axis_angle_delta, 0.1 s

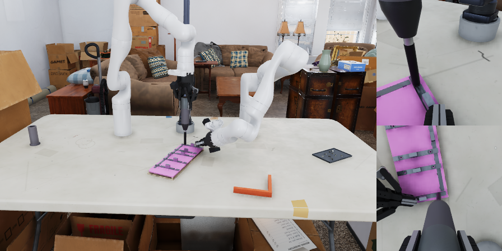R 237 15 218, -1 -1 -100, -54 -84 1, 38. L 274 81 40, -70 -54 -47, -61 79 0, 0. Camera 1581 91 585, -94 -4 -33, -5 100 0

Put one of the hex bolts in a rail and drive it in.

right position: 0.0 0.0 -0.3; rotation: 0.98 0.21 -0.04 0.3; gripper: 2.8
left position: 0.2 0.1 -0.6; rotation: 0.69 -0.68 0.23 0.9
